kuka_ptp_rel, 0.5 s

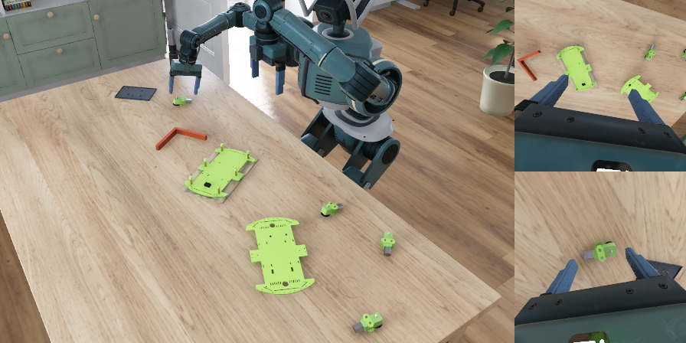R joints 101 90 -101 113 -98 80 -50, 398 -447 63, 20 -5 -98, 94 -26 21, 88. L joints 123 30 -80 88 -59 115 -112, 397 125 353, 0 0 -100, 0 100 0, 110. Torso joints 254. Base. Camera 1120 1169 1017, -44 -66 -61, -83 55 0

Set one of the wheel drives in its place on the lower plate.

R: PTP_REL {A1 -4.00, A2 -1.08, A3 -2.26, A4 -2.12, A5 -2.24, A6 -5.85, A7 0.34}
